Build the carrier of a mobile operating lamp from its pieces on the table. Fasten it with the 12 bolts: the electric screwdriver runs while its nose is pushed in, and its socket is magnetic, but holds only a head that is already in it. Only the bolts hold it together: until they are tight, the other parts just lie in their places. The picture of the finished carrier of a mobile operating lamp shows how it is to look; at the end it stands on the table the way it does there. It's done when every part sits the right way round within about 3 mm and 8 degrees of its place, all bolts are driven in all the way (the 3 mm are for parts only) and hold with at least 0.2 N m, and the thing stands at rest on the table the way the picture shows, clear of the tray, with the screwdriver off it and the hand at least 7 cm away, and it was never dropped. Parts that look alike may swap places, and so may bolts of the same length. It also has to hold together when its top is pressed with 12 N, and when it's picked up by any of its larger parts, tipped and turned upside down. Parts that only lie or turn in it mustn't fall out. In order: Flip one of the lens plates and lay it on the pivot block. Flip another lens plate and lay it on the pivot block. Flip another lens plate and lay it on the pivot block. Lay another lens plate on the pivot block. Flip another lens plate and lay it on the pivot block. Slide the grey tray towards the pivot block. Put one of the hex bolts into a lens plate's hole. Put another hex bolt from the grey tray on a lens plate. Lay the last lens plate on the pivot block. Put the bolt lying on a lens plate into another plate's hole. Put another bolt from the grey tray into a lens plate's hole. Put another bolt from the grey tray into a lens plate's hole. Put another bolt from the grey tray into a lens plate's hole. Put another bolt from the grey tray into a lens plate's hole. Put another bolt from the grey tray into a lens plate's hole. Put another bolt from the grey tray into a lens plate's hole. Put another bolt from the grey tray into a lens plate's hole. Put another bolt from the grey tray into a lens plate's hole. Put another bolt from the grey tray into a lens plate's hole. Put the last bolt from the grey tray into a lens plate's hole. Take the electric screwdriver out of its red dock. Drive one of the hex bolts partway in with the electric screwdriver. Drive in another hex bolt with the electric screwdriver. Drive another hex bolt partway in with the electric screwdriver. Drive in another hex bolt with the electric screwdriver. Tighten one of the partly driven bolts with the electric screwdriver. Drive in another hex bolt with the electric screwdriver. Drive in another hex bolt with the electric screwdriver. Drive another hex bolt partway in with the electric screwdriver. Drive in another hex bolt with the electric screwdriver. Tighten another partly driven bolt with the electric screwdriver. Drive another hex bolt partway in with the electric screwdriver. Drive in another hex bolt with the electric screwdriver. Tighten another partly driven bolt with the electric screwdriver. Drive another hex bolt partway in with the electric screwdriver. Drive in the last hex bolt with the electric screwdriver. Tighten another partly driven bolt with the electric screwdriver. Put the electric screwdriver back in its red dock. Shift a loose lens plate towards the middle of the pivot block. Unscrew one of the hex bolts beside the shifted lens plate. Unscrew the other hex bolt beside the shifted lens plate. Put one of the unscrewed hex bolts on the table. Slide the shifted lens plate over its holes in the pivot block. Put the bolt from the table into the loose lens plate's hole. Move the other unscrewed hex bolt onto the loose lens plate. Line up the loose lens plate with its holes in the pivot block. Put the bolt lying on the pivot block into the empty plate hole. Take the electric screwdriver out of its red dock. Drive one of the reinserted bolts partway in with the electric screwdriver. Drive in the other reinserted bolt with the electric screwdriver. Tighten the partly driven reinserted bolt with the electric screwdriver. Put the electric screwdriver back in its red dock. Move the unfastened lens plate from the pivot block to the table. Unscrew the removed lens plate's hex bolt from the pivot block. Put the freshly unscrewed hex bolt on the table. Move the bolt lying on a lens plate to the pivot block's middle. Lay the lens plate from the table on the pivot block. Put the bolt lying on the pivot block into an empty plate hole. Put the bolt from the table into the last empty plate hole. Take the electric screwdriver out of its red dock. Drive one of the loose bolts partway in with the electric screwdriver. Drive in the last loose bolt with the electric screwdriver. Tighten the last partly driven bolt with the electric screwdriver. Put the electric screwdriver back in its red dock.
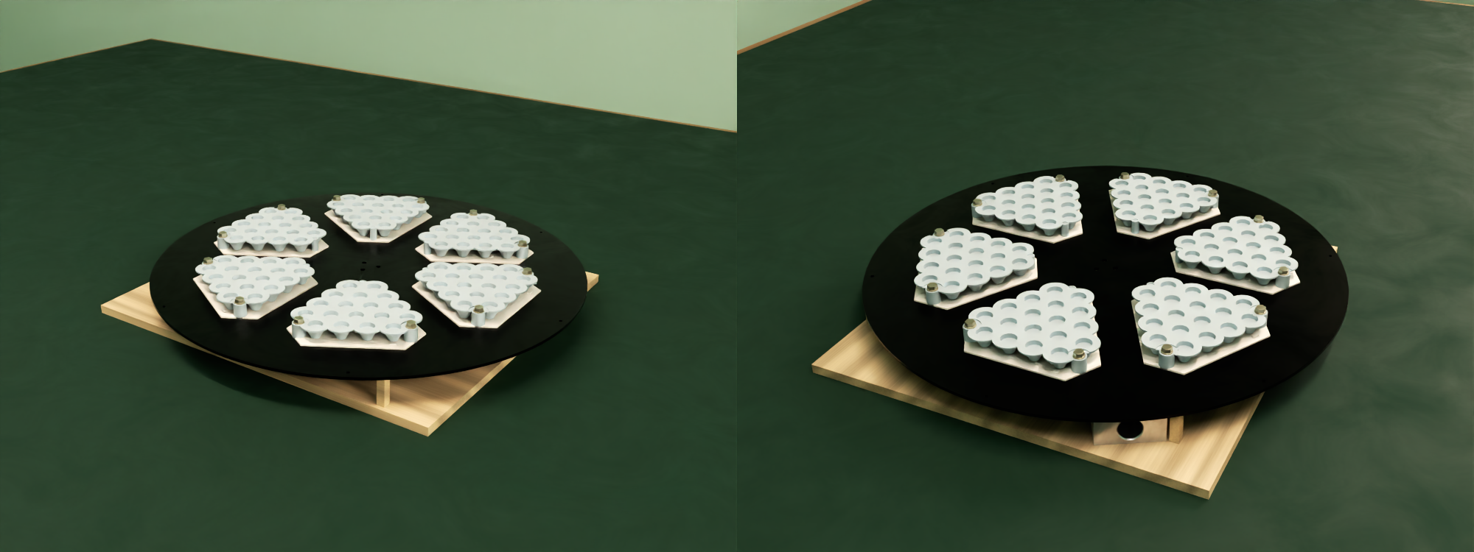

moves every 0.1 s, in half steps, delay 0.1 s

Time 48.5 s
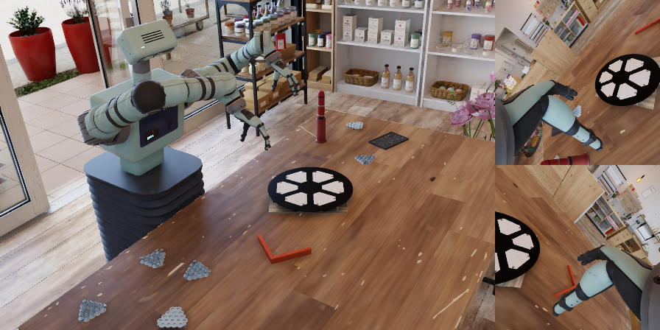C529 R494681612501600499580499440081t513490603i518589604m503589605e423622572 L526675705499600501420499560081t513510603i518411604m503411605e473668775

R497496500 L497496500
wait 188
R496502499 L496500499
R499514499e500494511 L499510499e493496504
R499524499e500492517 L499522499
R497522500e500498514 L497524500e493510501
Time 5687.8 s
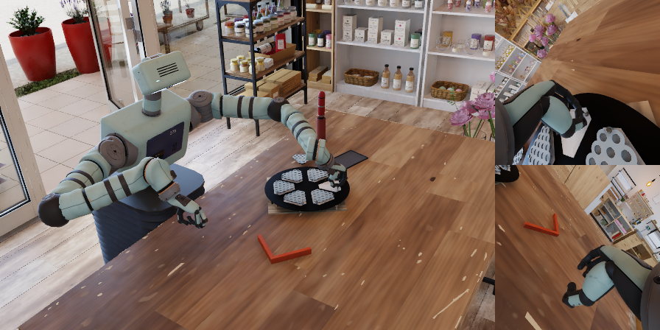C529 R444717553502600500589498454018t514518591i514560592m505536562e353688541 L566743639497600499418497443000t515466589i516457591m506462554e517688693

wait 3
Lt500503500i500498499m500501503
Lt500507501i499492500m499502506
L496498499t500509502i499490500m499501507
Lt500508502
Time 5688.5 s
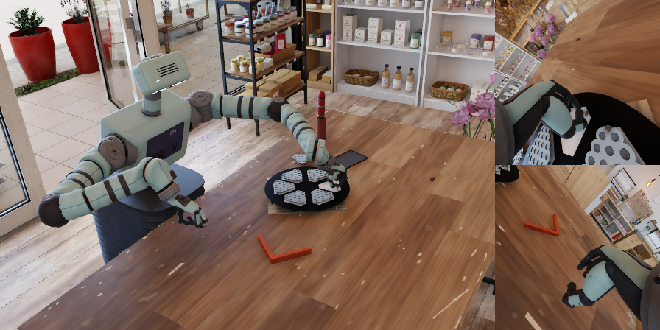C529 R444717553502600500589498454018t514518591i514560592m505536562e353688541 L565744638497600499418497443001t515471590i516450591m505464559e517689693

Li499496500m500499503
Lt500501500
hold
hold
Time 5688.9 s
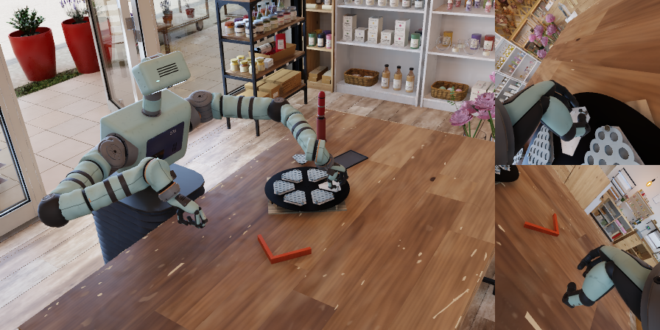C529 R444717553502600500589498454018t514518591i514560592m505536562e353688541 L565744638497600499418497443008t515475591i515446591m505463562e517689693

hold
hold
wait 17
Lt500501500i500499500
L499496501500512500500
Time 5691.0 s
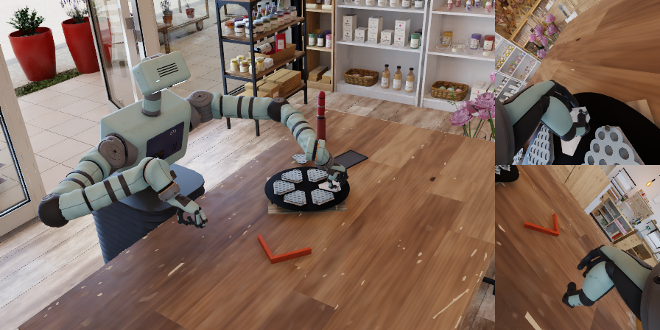C529 R444717553502600500589498454018t514518591i514560592m505536562e353688541 L565744638497600499418497443008t515475590i515446591m505463562e517689693

L500496503500530500500
L500498503500550500500
L500498503500568500500
L500496503499578501500
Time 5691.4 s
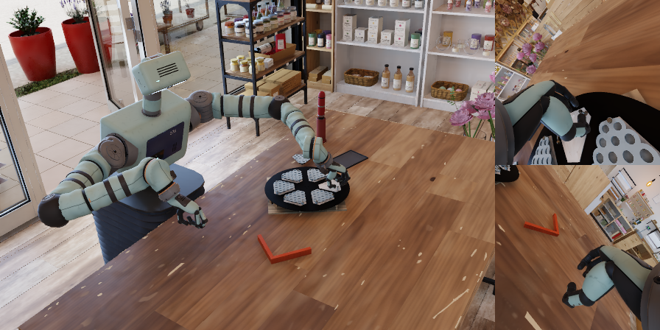C529 R444717553502600500589498454018t514518591i514560592m505536562e353688541 L566744638497600501403497476009t515476590i515445591m505463562e518689702

L500496500499580501500
L500496500497580500500
L501496501497582500500e498502547
L501496501499582501500
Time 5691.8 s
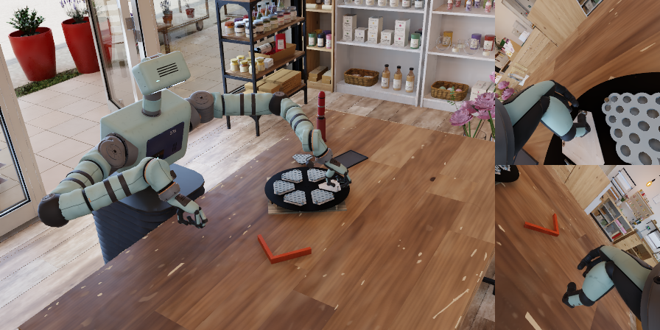C529 R444717553502600500589498454018t514518591i514560592m505536562e353688541 L567744637497600503407497537009t515476590i515445591m505463562e518690715

L500496500499580501500
L500496500497580500500
L500496500497580500500
L500496500499568501500
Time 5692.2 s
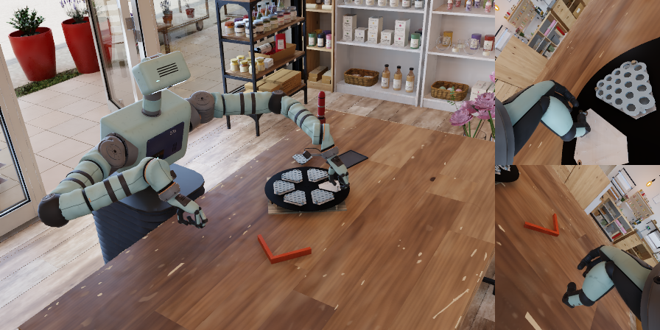C529 R444717553502600500589498454018t514518591i514560592m505536562e353688541 L567743636499600504446496584009t515476590i515445591m505463562e518692719

L500496500499552501500
L499498501497532500500
hold
hold
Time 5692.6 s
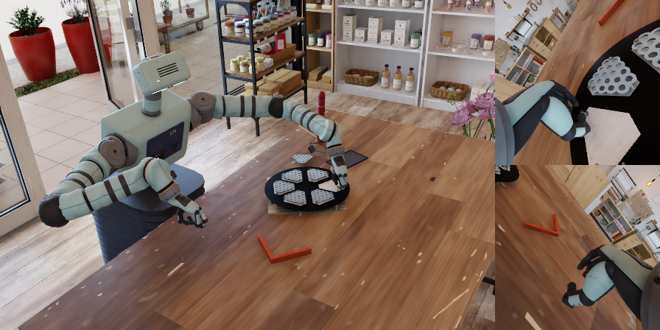C529 R444717553502600500589498454018t514518591i514560592m505536562e353688541 L567744635500600503470497595009t515476590i515445591m505463562e518695717

hold
hold
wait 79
L496496501500494500500t500499500i500501500
L496496501500490500500
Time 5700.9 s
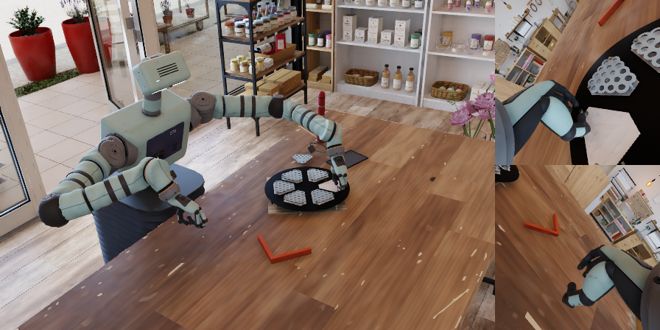C529 R444717553502600500589498454018t514518591i514560592m505536562e353688541 L567744635499600503468497595009t515476590i515445591m505463562e517695718

L497496503501488499500
L499496501500486500500
hold
L499496501500498500500
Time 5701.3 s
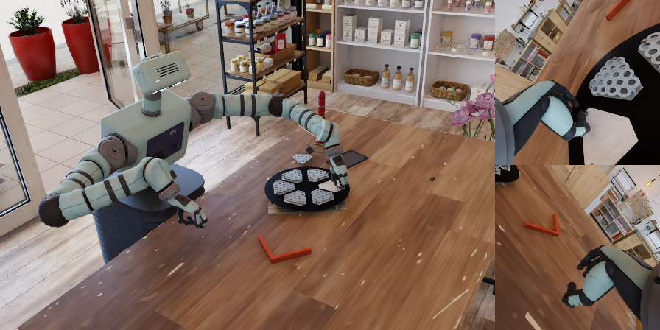C529 R444717553502600500589498454018t514518591i514560592m505536562e353688541 L567743635499600503460497592008t515475590i515446591m505463562e517694718

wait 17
Lt500499500i500502500
L496498501t500496500i500505500
hold
L497498503i501505500
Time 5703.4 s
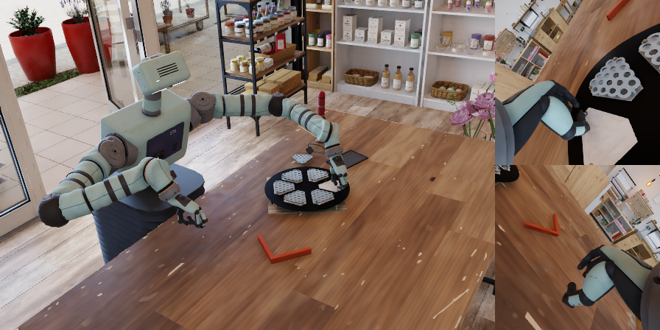C529 R444717553502600500589498454018t514518591i514560592m505536562e353688541 L567744635499600503460497592003t515472590i515449592m505463562e517694719

Li501505500
Lt500498500i501505500
Lt500498500i500505500
Lt500497500i499500500
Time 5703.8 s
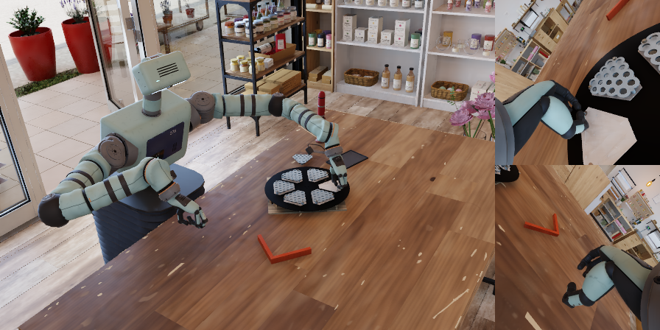C529 R444717553502600500589498454018t514518591i514560592m505536562e353688541 L567744635499600503460497592000t515470591i516454592m505463562e517694719

Lt500496500i500500499
Lt500496500
L500500503t500500499i500502499
Lt500499498i500505498m500500499
L499500501500498500500t501498498i501505498m500500497
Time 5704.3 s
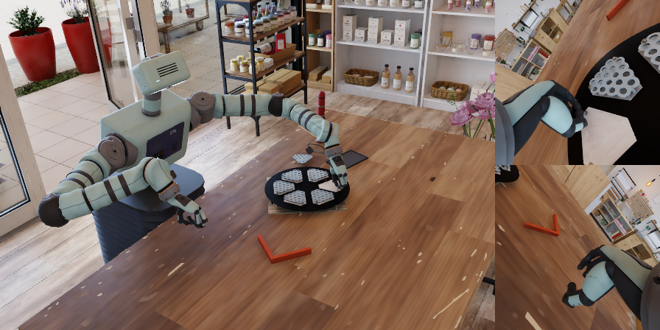C529 R444717553502600500589498454018t514518591i514560592m505536562e353688541 L567744635499600503460497592000t515468591i516453591m505463562e517694719

L499500501500490500500
L497500503500480500500m500500497
L497498503500466500500m500500497
L499500504500454500500
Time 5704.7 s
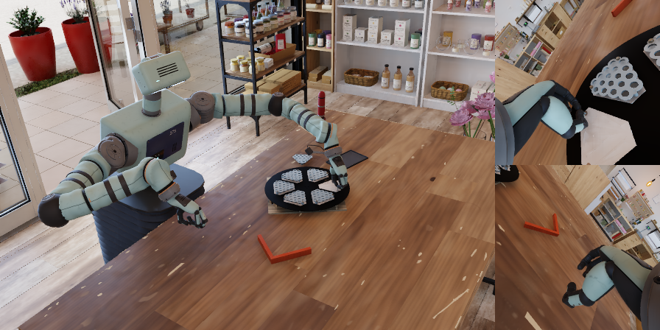C529 R444717553502600500589498454018t514518591i514560592m505536562e353688541 L567744636499600503450497586000t515469590i516454591m505463559e517693719

L499498504500450500500m500500497
L497498503500448500500
L497498503500448500500m500500498
L497498503500450500500m500500498
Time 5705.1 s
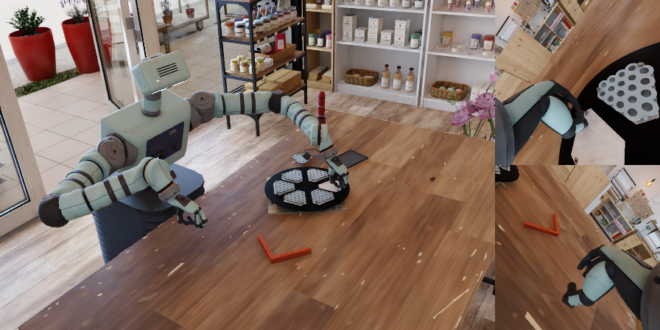C529 R444717553502600500589498454018t514518591i514560592m505536562e353688541 L567744637497600502421497561000t515468590i516454591m505463555e518690718

L497498503501450499500e503492472
L496498501501448499500
L494498500500448500500
L494498500500450500500t500497498
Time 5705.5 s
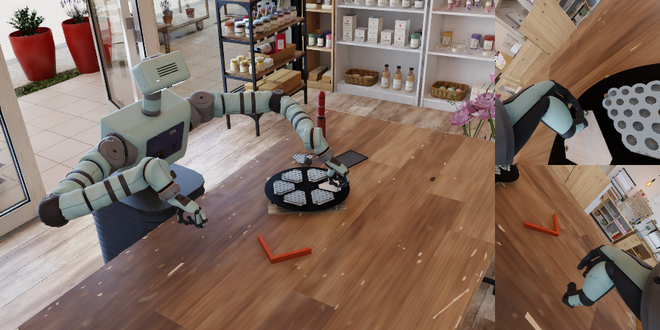C529 R444717553502600500589498454018t514518591i514560592m505536562e353688541 L567744637497600502403497526000t515468590i516454591m505463554e518689713

L494498500501450499500
L496498499501450499500
L496498499500450500500
L496498499500448500500i500503499
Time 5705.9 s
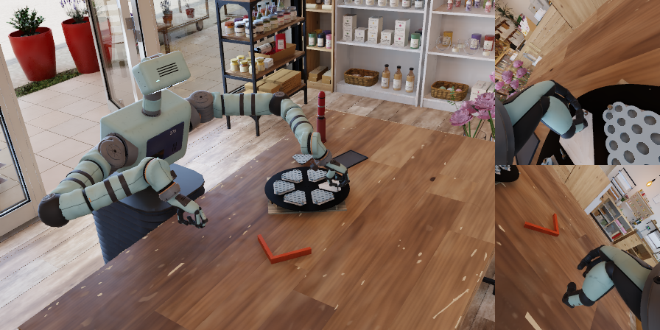C529 R444717553502600500589498454018t514518591i514560592m505536562e353688541 L566744638497600500401497488000t515468590i516454591m505463554e518689704

L496498499500448500500
L494498500500450500500
L494498500500460500500
L496498499500470500500
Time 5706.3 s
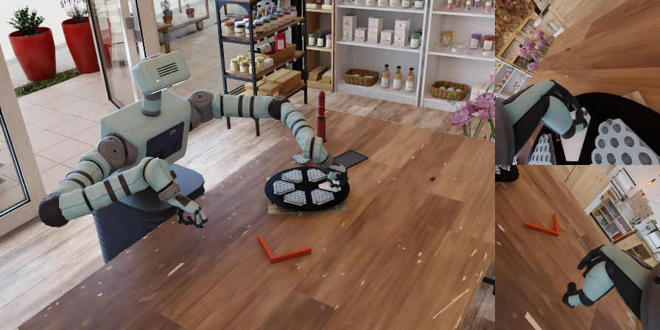C529 R444717553502600500589498454018t514518591i514560592m505536562e353688541 L565744638497600499412497452000t515468590i516454592m505463554e517689695

L497498500501484501500t501497499
Li501504498
L496498501
hold
